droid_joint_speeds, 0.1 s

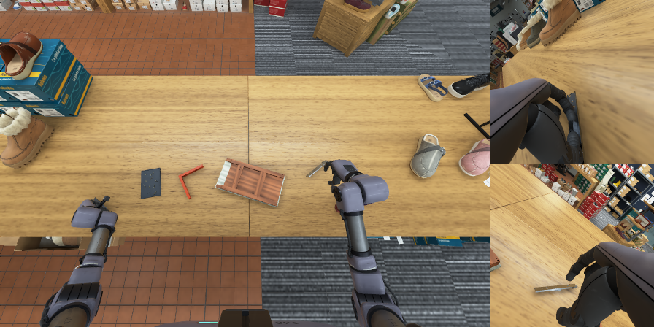R joints -8 21 117 16 -70 10, 440 -351 931, 0 1 -100, 100 0 0, 26, tips 15 18 124, 23 75 126, 5 44 74, -11 40 66, -27 38 59. L joints -5 36 55 -3 -36 76, 328 689 762, 1 3 -100, -39 -92 -4, 6, tips 15 -31 108, 22 -58 110, 5 -45 63, -12 -43 56, -28 -40 51. Torso joints 558. Base. Head 0 69. Camera 216 0 1645, 36 0 -93, 0 -100 0

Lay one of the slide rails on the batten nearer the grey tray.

[0.00, 0.00, 0.00, 0.00, 0.00, 0.00, 0.73, 0.000, 0.000, 0.000, 0.000, 0.000, 0.000, 0.000, 0.000, 0.000, 0.000, 0.000, 0.000, 0.000, 0.000, 0.000, -0.20, 0.07, 0.48, 0.14, -0.29, -0.01, 1.00, 0.000, 0.000, 0.000, 0.000, 0.000, 0.000, 0.000, 0.000, 0.000, 0.000, 0.000, 0.000, 0.000, 0.000, 0.000, 0.000, 0.000, 0.000, 0.00, 0.00, 0.00]
